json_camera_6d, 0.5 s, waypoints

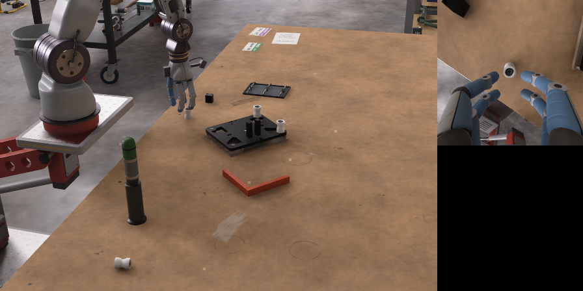R -117 -134 2143, 4 89 46, 43 40 -81, 36, tips 18 -26 147, 18 26 147, -18 27 146, -18 -27 147. Base. Camera 928, -4 -88 -46
{"arm": {"position": [-0.117, -0.134, 2.143], "rotation": [0.904, -0.227, 0.363, 0.427, 0.405, -0.809], "gripper": 0.036, "thumb": [0.018, -0.026, 0.147], "index": [0.018, 0.026, 0.147], "middle": [-0.018, 0.027, 0.146], "ring": [-0.018, -0.027, 0.147]}, "base": [0.000, 0.000, 0.000]}

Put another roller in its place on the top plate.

{"arm": {"position": [-0.116, -0.107, 2.157], "rotation": [0.904, -0.226, 0.363, 0.426, 0.404, -0.809], "gripper": 0.036, "thumb": [0.018, -0.025, 0.146], "index": [0.018, 0.027, 0.147], "middle": [-0.018, 0.027, 0.146], "ring": [-0.018, -0.027, 0.146]}, "base": [0.000, 0.000, 0.000]}
